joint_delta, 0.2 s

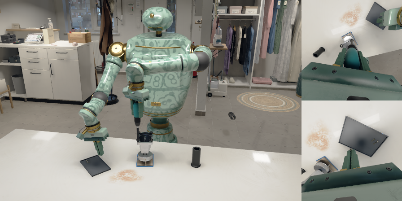R joints 42 13 -20 74 78 -127 -110, 540 -199 69, -1 19 -98, -13 -97 -18, 2. L joints 103 4 -96 76 130 -104 74, 494 -26 265, 0 0 -100, -50 -86 0, 34. Torso joints 342. Base. Camera 1554 244 735, -92 -18 -35, -19 98 0

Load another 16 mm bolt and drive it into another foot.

R472502533538539482673498 L494501500503490508498490 B500500500
